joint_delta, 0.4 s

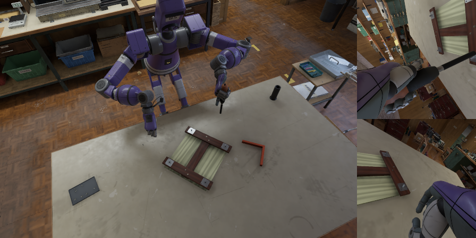R joints 78 59 -51 118 40 -82 65, 533 -255 127, 1 3 -100, 96 -26 0, 4, tips 17 33 106, 18 61 108, 6 44 74, -10 40 66. L joints 102 52 -65 121 28 -62 -22, 623 157 315, 86 40 -33, -39 92 10, 0, tips 65 -96 79, 21 -32 75, 6 -27 68, -11 -28 65. Torso joints 383. Base. Camera 1227 -319 1119, -59 18 -79, 35 93 -5

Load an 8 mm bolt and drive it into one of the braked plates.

R474494487505435420668500t500499499i499500500m500500500r500500499 L500500500500503499500500t500500501i500500495m499498493r500497494 B500500500
